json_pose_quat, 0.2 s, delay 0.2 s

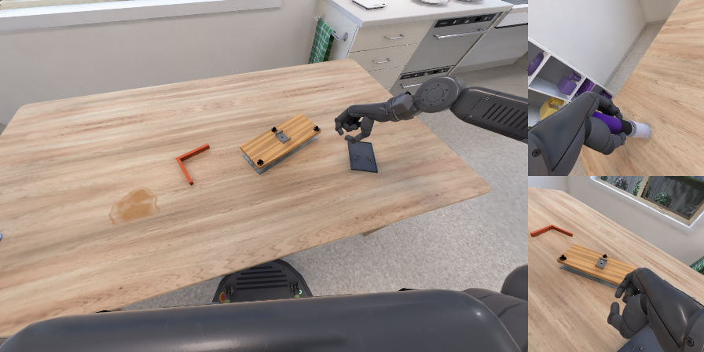R 481 -268 156, -13 28 -95, 87 49 2, 2, tips 17 35 106, 18 59 107, 6 43 74, -10 40 66, -22 39 60. L 270 790 160, -4 -9 -100, -19 -98 10, 23, tips 15 -27 124, 24 -65 125, 6 -65 125, -10 -42 57, -22 -42 51. Base. Head -3 53. Camera 108 -2 554, 53 -4 -85, -6 -100 1
{"right": {"position": [0.481, -0.268, 0.156], "rotation": [0.129, -0.499, -0.852, -0.088], "gripper": 0.002, "thumb": [0.017, 0.035, 0.106], "index": [0.018, 0.059, 0.107], "middle": [0.006, 0.043, 0.074], "ring": [-0.010, 0.040, 0.066], "little": [-0.022, 0.039, 0.060]}, "left": {"position": [0.270, 0.790, 0.160], "rotation": [0.047, 0.994, -0.097, -0.017], "gripper": 0.023, "thumb": [0.015, -0.027, 0.124], "index": [0.024, -0.065, 0.125], "middle": [0.006, -0.065, 0.125], "ring": [-0.010, -0.042, 0.057], "little": [-0.022, -0.042, 0.051]}, "base": [0.000, 0.000, 0.000], "head": [-0.059, 0.922]}

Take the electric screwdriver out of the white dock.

{"right": {"position": [0.481, -0.269, 0.156], "rotation": [0.130, -0.500, -0.852, -0.088], "gripper": 0.001, "thumb": [0.018, 0.035, 0.106], "little": [-0.021, 0.039, 0.060]}, "left": {"position": [0.271, 0.789, 0.211], "rotation": [0.047, 0.994, -0.098, -0.016], "gripper": 0.008, "thumb": [0.017, -0.051, 0.116], "index": [0.022, -0.052, 0.121], "middle": [0.006, -0.053, 0.121], "ring": [-0.010, -0.043, 0.056], "little": [-0.021, -0.041, 0.052]}}
